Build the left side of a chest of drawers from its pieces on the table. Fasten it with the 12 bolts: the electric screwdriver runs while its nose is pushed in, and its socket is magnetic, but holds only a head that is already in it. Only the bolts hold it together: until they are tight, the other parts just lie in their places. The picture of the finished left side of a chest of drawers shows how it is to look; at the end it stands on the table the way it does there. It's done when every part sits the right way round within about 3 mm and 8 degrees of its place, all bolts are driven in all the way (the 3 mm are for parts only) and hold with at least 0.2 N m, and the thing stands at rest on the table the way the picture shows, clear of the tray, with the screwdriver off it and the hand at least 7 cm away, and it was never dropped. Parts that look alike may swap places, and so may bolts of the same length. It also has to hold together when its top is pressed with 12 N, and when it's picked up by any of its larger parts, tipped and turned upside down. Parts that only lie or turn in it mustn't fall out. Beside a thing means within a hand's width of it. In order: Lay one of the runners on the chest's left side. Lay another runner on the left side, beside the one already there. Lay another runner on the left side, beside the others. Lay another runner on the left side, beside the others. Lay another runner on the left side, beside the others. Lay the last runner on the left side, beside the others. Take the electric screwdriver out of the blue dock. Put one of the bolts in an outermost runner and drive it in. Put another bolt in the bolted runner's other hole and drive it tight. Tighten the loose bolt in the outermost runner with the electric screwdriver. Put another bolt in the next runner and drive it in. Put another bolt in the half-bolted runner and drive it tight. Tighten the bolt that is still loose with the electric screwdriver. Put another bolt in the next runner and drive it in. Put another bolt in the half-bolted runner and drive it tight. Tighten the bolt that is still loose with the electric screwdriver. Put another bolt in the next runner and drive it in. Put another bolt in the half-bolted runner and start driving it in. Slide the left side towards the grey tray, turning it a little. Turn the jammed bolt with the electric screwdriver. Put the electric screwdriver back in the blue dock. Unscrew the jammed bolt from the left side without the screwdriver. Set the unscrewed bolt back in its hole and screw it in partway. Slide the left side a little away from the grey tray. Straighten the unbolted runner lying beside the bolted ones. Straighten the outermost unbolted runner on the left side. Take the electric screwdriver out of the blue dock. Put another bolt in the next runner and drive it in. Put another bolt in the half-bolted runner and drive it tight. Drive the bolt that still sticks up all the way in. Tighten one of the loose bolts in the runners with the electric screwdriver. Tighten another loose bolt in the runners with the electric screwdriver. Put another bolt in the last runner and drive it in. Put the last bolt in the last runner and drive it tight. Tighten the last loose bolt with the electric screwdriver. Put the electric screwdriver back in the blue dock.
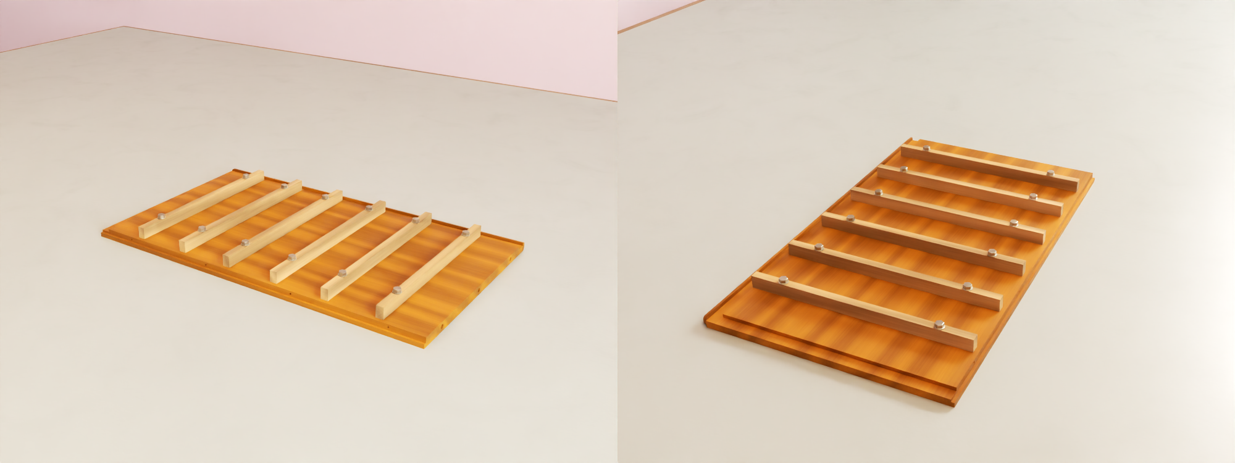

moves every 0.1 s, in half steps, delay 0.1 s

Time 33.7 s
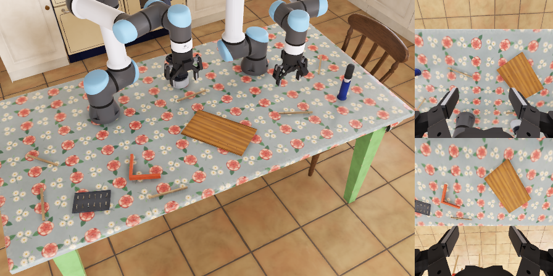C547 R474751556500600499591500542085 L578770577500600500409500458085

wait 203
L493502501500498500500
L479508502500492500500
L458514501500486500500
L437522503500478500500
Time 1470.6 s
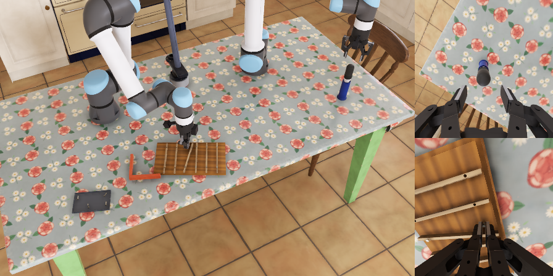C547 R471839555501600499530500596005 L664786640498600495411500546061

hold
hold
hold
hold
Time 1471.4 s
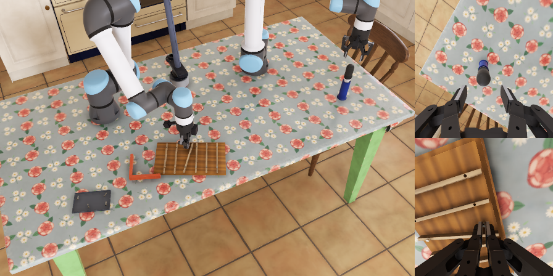C547 R471839555501600499530500596005 L664786640498600495411500546061

hold
hold
hold
hold
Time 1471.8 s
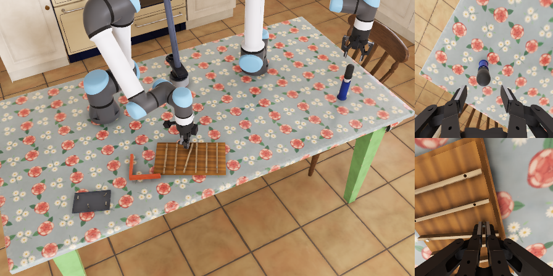C547 R471839555501600499530500596005 L664786640498600495411500546061

hold
hold
hold
hold
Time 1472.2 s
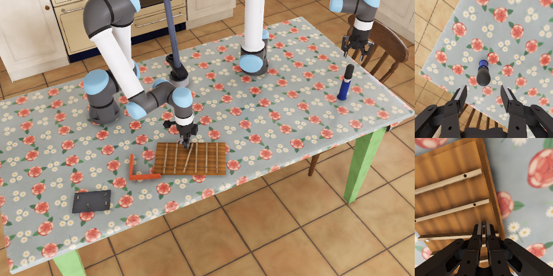C547 R471839555501600499530500596005 L664786640498600495411500546061

hold
hold
hold
hold
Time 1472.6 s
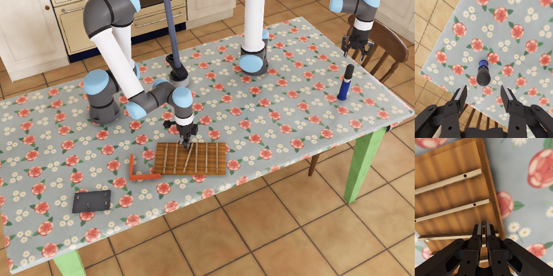C547 R471839555501600499530500596005 L664786640498600495411500546061

hold
hold
hold
hold
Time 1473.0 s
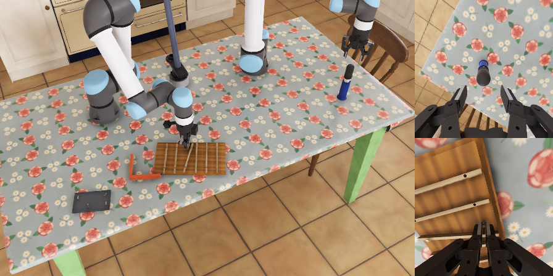C547 R471839555501600499530500596005 L664786640498600495411500546061

R500502500500500500505
hold
hold
hold
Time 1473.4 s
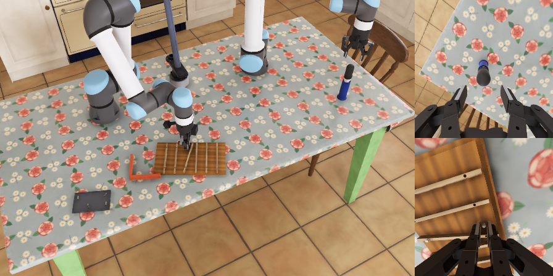C547 R471840555501600499530500596011 L664786640498600495411500546061

hold
hold
R500500500500508500500
R500500500500522500500
R500500500500530500500
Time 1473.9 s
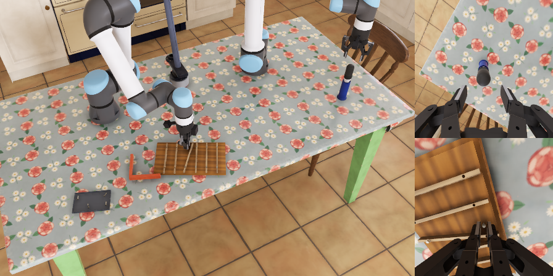C547 R471840555501600499534500594011 L664786640498600495411500546061

R500500500500532500500
R500500500500534500500
R501500498500534500500
R501500498500526500500
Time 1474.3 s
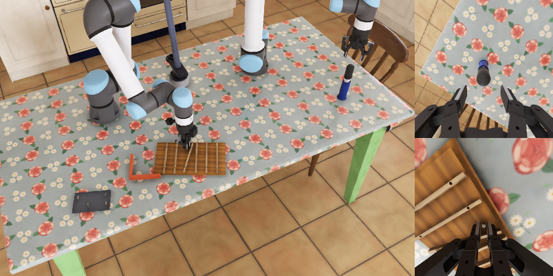C547 R471840555501600499557500582011 L664786640498600495411500546061

hold
R500500500500502500500
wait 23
R500500500500500500489
hold
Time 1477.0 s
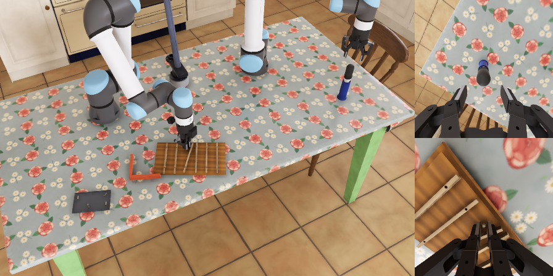C547 R471840555501600499563500577011 L664786640498600495411500546061

hold
hold
R500500500
hold
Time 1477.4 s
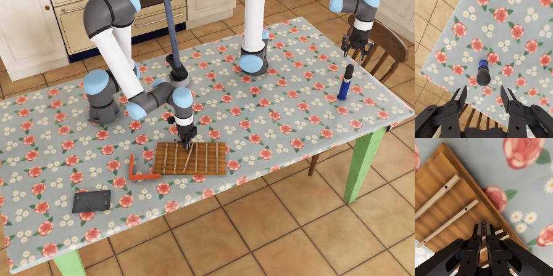C547 R471840555501600499563500577005 L664786640498600495411500546061

hold
hold
hold
hold
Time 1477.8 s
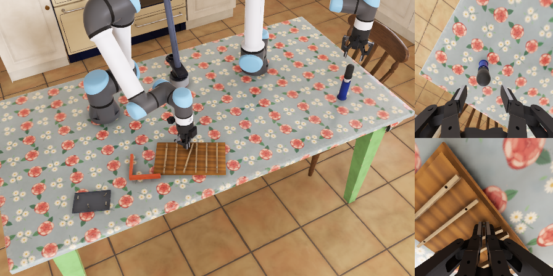C547 R471840555501600499563500578005 L664786640498600495411500546061

hold
hold
hold
hold
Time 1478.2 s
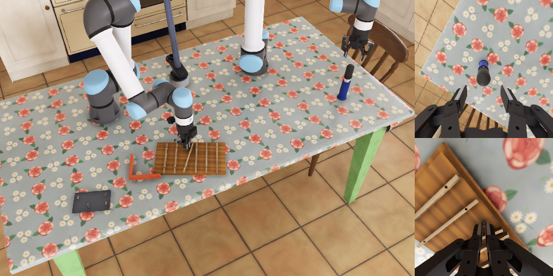C547 R471840555501600499563500578005 L664786640498600495411500546061

hold
hold
hold
hold
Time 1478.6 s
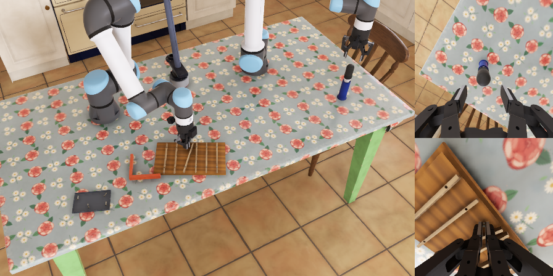C547 R471840555501600499563500578005 L664786640498600495411500546061

hold
hold
hold
hold
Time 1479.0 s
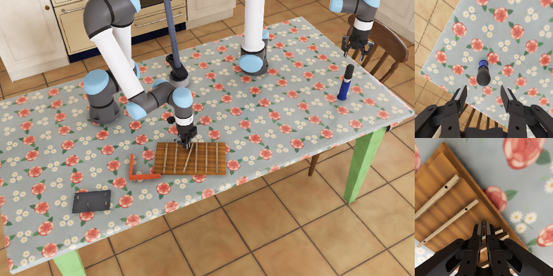C547 R471840555500600499563500578005 L664786640498600495411500546061

hold
hold
hold
hold
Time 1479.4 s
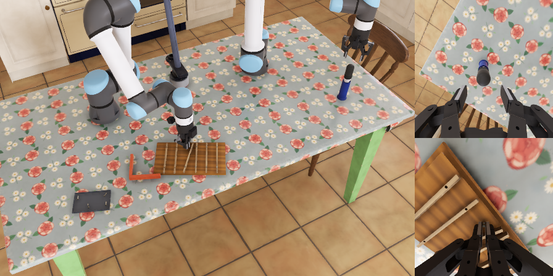C547 R471840555501600499563500578005 L664786640498600495411500546061

hold
hold
hold
hold
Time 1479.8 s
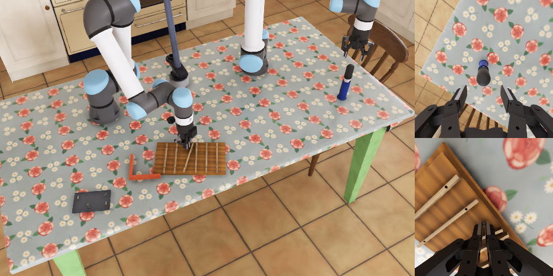C547 R471840555501600499563500578005 L664786640498600495411500546061

hold
hold
hold
hold
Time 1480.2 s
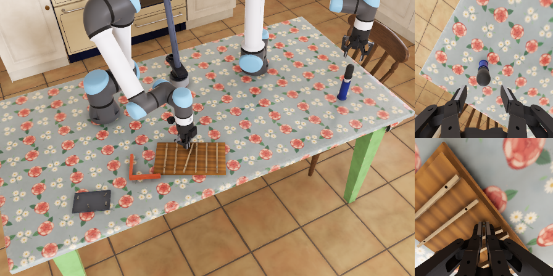C547 R471840555501600499563500578005 L664786640498600495411500546061

hold
hold
hold
hold
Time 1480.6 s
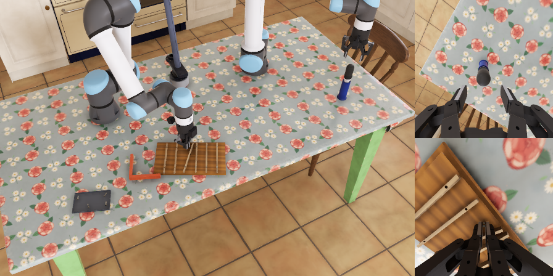C547 R471840555501600499563500578005 L664786640498600495411500546061

hold
hold
hold
hold
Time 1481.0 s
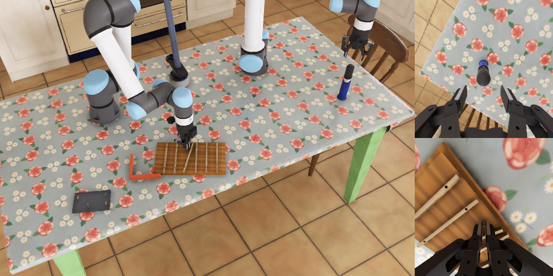C547 R471840555501600499563500578005 L664786640498600495411500546061

hold
hold
hold
hold
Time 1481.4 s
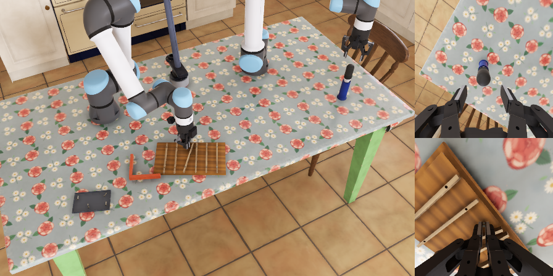C547 R471840555501600499563500578005 L664786640498600495411500546061

hold
hold
hold
hold
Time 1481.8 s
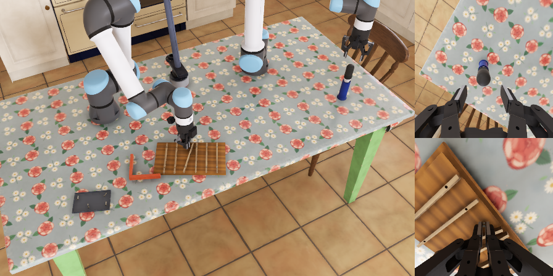C547 R471840555501600499563500578005 L664786640498600495411500546061

hold
hold
hold
hold
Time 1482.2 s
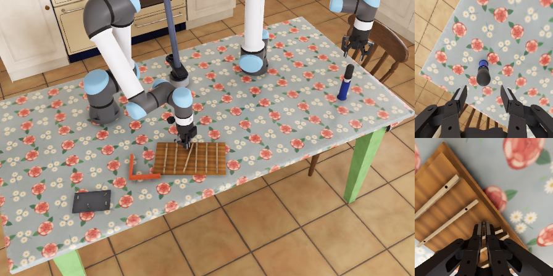C547 R471840555501600499563500578005 L664786640498600495411500546061

hold
hold
hold
hold
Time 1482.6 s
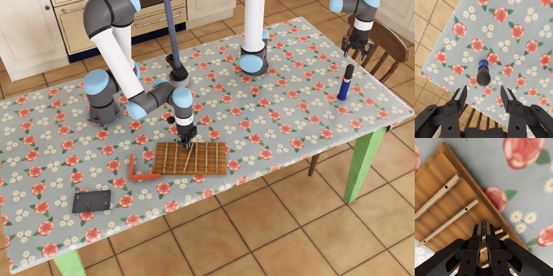C547 R471840555501600499563500578005 L664786640498600495411500546061

hold
R500502500500494500500
R500502500500480500500
R500502500500474500500
